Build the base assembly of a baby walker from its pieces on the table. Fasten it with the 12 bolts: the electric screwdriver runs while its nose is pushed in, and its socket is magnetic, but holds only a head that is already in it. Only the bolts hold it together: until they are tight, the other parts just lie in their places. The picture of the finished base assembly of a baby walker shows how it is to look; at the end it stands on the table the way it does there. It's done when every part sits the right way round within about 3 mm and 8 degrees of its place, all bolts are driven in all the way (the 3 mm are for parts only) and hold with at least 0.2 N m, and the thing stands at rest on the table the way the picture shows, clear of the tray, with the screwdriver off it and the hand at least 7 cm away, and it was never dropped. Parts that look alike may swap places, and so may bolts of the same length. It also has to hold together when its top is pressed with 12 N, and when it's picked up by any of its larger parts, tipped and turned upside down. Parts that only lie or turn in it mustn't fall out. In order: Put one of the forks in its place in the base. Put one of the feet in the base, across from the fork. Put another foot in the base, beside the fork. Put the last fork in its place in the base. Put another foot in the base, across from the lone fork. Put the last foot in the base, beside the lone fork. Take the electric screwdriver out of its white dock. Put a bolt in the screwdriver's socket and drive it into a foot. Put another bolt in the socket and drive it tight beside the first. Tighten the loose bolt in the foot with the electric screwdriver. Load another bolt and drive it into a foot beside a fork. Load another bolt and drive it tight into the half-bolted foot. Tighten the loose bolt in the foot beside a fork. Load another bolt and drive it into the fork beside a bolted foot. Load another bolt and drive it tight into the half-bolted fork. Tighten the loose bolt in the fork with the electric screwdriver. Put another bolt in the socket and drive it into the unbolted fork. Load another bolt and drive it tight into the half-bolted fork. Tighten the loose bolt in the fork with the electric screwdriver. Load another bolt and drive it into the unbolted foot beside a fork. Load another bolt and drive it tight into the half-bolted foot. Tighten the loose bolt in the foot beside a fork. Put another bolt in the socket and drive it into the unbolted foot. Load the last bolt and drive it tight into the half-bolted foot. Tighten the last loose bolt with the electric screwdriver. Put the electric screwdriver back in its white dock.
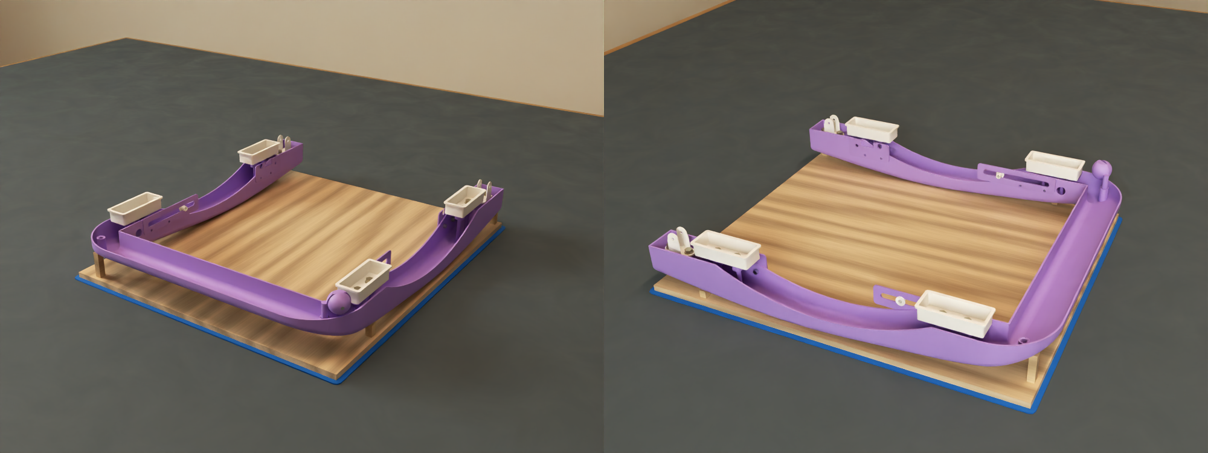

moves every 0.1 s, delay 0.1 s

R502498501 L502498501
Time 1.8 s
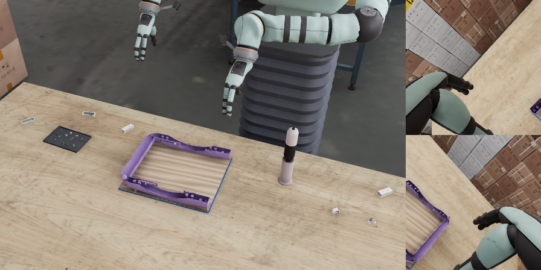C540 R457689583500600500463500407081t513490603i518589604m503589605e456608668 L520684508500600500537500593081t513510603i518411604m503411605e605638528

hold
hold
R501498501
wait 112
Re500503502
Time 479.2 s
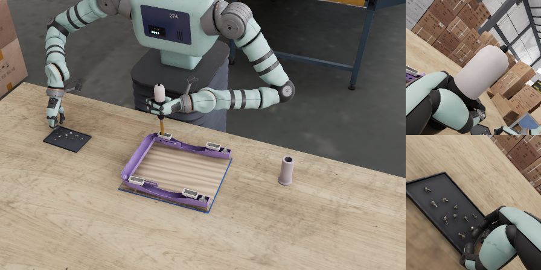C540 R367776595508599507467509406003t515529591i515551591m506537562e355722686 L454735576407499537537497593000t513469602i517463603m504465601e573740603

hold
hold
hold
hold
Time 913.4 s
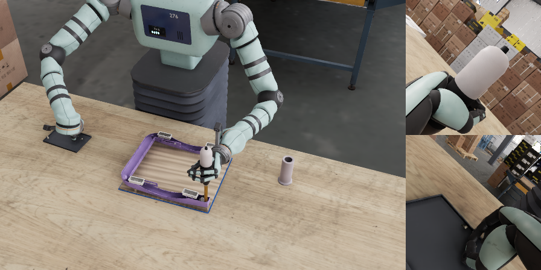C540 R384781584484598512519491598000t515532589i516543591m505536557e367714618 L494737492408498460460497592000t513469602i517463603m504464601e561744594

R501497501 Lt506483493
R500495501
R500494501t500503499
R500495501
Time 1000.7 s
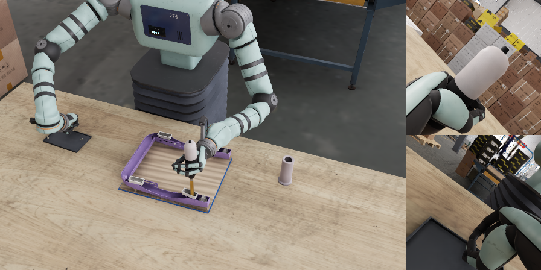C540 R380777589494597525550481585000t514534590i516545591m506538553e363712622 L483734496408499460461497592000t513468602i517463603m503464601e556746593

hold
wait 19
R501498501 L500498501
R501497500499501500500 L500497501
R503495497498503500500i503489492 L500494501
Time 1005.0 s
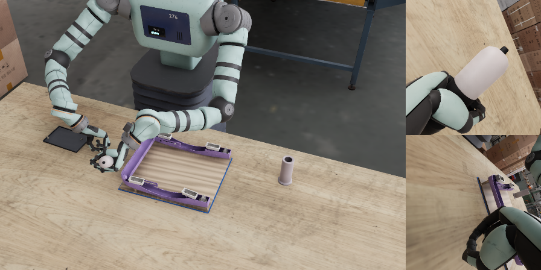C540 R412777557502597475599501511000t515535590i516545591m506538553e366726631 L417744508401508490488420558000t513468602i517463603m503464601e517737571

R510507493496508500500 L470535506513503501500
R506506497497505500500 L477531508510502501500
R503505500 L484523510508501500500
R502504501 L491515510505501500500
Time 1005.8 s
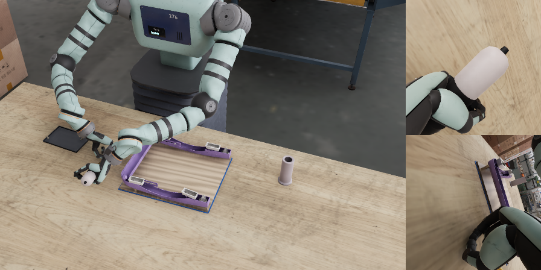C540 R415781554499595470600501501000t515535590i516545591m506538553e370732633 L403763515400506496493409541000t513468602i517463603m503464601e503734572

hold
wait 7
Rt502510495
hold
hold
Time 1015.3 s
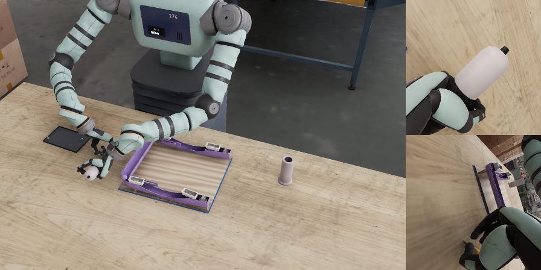C540 R415779555499595470600501501003t515529590i515551592m506537562e369731634 L403765523400507496492409541000t513468602i517463603m503464601e506739577

hold
hold
hold
hold
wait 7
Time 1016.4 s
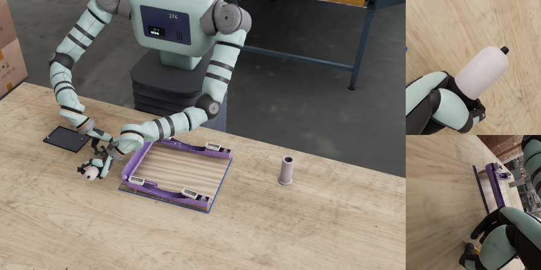C540 R415779555499595470600501501003t515529590i515551592m506537562e369731634 L403765523400507496492409541000t513468602i517463603m503464601e506739577

hold
hold
hold
hold
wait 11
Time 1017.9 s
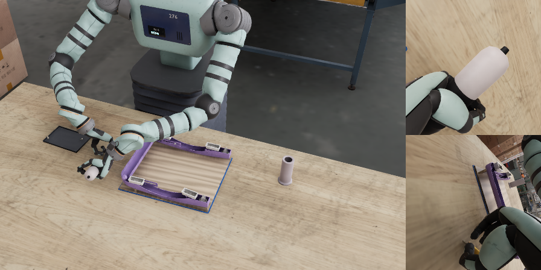C540 R415779555499595470600501501003t515529590i515551592m506537562e369731634 L403765523400507496492409541000t513468602i517463603m503464601e506739577

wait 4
R501498501
R501497501 L501497500
R501495501500501500500 L501496500
R504490498501503499500 L502493497
R508486495501506498500 L505489494498499499500
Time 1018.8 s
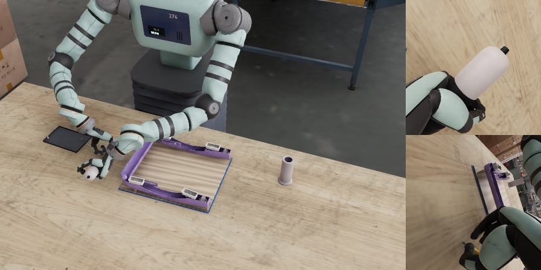C540 R416778555499595470600501500003t515529590i515551592m506537562e368730634 L403765522400507496492409541000t513468602i517463603m503464601e506739577

R512482490502510497500 L510482489496499499500
R516478486502513496500 L515475485493498498500
R518476483503515496500 L521468482490497498500
R517477482503516495500 L526464479488496498500
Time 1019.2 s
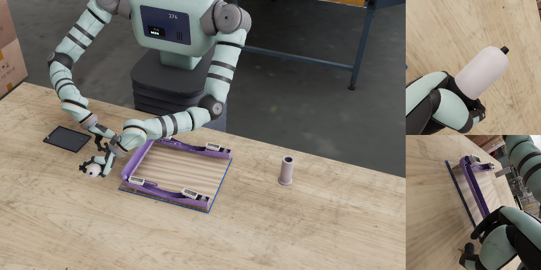C540 R421770550500596473598496483003t515529590i515551592m506537562e369729630 L408757516401508493490413548000t513468602i517463603m503464601e508738574

R517478481503517495500 L529463479486496498500
R518480481503517495500 L530465482485496498500e522498492
R518482482503517495500 L533469485484496497500
R517484481502517495500 L536473486483496497500
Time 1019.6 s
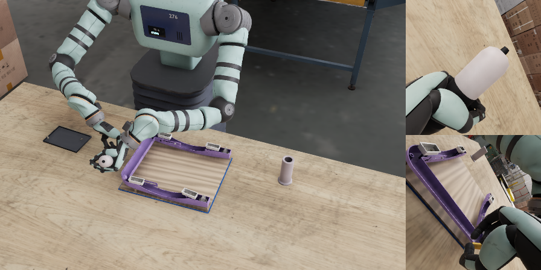C540 R429761541501598479590490458003t515529590i515551592m506537562e372726623 L421742507401509485484425565000t513468602i517463603m503464601e517738571

R518485481502516495500 L539475487483495498500
R518484482503516495500 L540477487482495498500
R518484482503517494500 L541477488482495497500e530500502
R518485482503517494500 L543478489482495497500
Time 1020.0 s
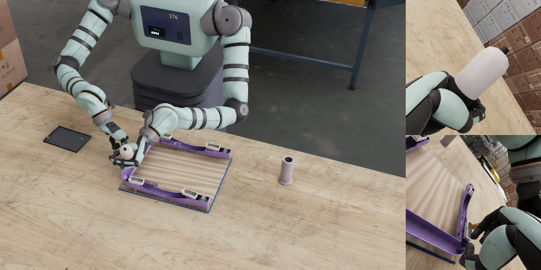C540 R436755532504599483576486436003t515529590i515551592m506537562e378725616 L438732500403507476476446580000t513468602i517463603m503464601e529739572

R518486482502517495500 L544481492482495498500
R518487482502517495500 L544485494482495498500
R517489482503517495500 L544491498483495497500e531504515
R516490482503516495500 L545496501483495497500
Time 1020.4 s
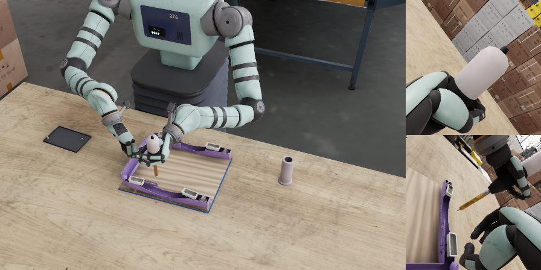C540 R445749523509599487553485416003t515529590i515551592m506537562e389722608 L461724496406503466466473590000t513468602i517463603m503464601e547741578

R516492482503516495500 L543501503484496498500
R516493483502517496500e520488485 L536505506486497498500
R514495485502516496500 L526507505490497498500
R511496487502513496500 L516507503494498499500
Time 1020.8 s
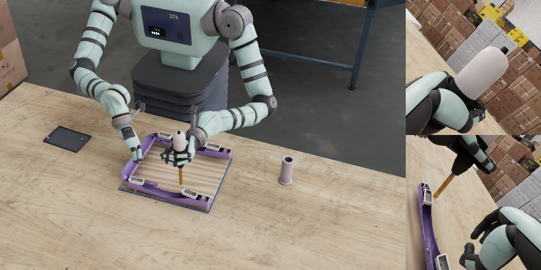C540 R452747515512599489532486406003t515529590i515551592m506537562e396719603 L476726498408499461462492592000t513468602i517464603m503464601e555744587

R508497491501509497500 L508506502497499500500
R505497495500506499500 L502504502
R502498498500504499500 L500501502
hold
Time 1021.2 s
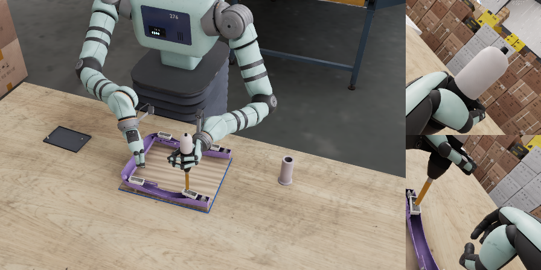C540 R456746511515598490519487403003t515529590i515551592m506537562e403717599 L479729498408497460460496592000t513468602i517464603m503464601e556746592

R500498502500500500500
hold
hold
hold
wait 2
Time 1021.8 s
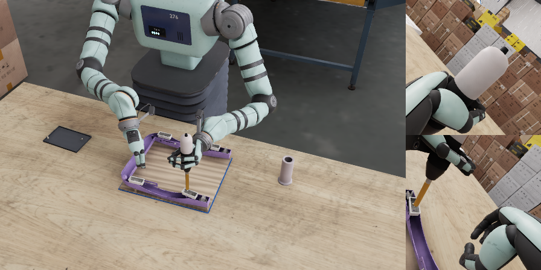C540 R456746511515598490519487403003t515529590i515551592m506537562e403717599 L479729498408497460460496592000t513468602i517464603m503464601e555746592

hold
hold
hold
hold
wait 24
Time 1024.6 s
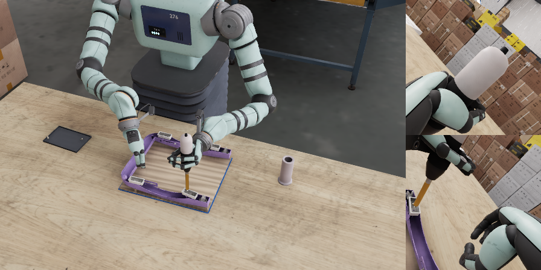C540 R456746511515598490519487403003t515529590i515551592m506537562e403717599 L479729498408497460460496592000t513468602i517464603m503464601e555746592

hold
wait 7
L499498501
L499499501
L500501501
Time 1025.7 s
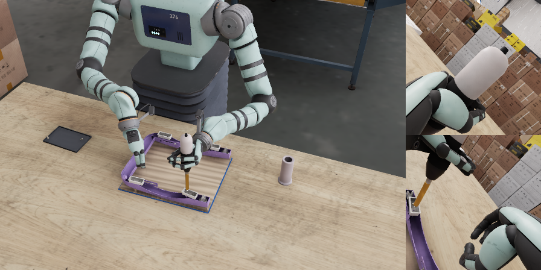C540 R456746511515598490519487403003t515529590i515551592m506537562e403717599 L479729498408497460460496592000t513468602i517464603m503464601e555746592

L500502501
L499502501
L499502501
hold
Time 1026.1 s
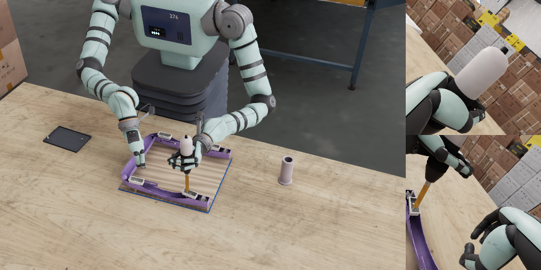C540 R456746511515598490519487403003t515529590i515551592m506537562e403717599 L479731498408497460460496592000t513468602i517464603m503464601e555747593

L500499502
hold
hold
hold
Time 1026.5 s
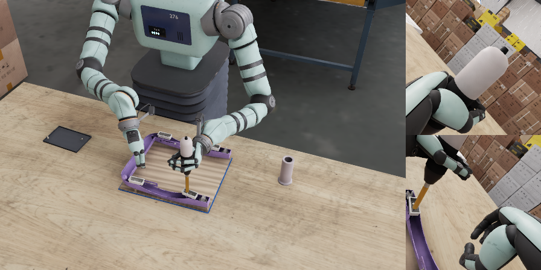C540 R456746511515598490519487403003t515529590i515551592m506537562e403717599 L479732498408497460460495592000t513468602i517464603m503464601e554747593

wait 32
L499499501
L498500501
L499500501
hold
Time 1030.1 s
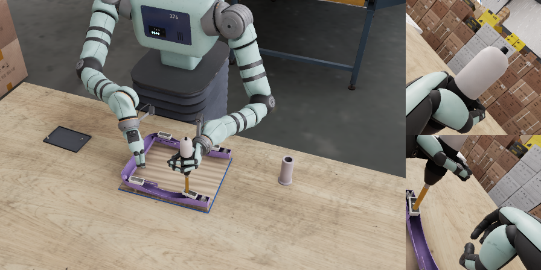C540 R456746511515598490519487403003t515529590i515551592m506537562e403717599 L479732497408497460460496592000t513468602i517464603m503464601e554747593

hold
L499497502
L499496501
L499497500
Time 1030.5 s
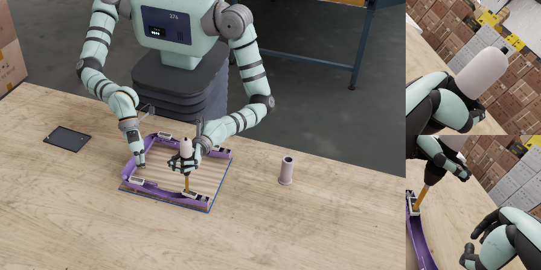C540 R456746511515598490519487403003t515529590i515551592m506537562e403717599 L479733497408497460460496592000t513468602i517464603m503464601e554747593

hold
L499498501
hold
hold
